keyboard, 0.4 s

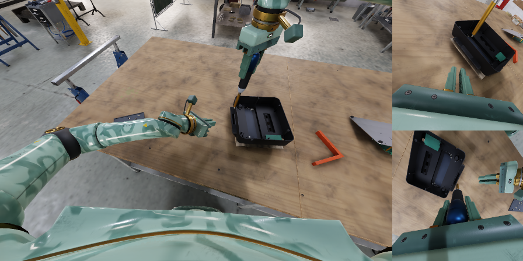R 163 252 379, -1 100 -1, -81 -1 -58, 35. L 63 445 318, 69 56 46, 64 -17 -75, 9. Base. Head 3 58. Camera 529, 0 85 53, 100 0 0

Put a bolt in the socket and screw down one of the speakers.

R> d44 f28 w48 x9 L> a91 f1 w7 k24 q18 l1 x1
